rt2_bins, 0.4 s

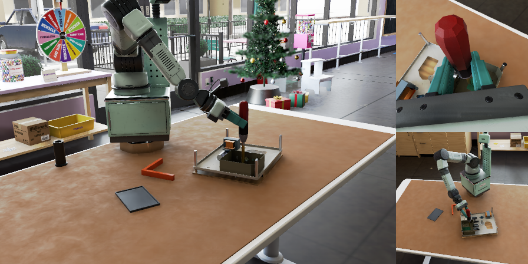R 343 382 194, -6 83 -55, 100 7 0, 31. Camera 1654 178 572, -95 4 -30, 5 100 -2

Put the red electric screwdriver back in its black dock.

0 128 127 147 128 128 128 255
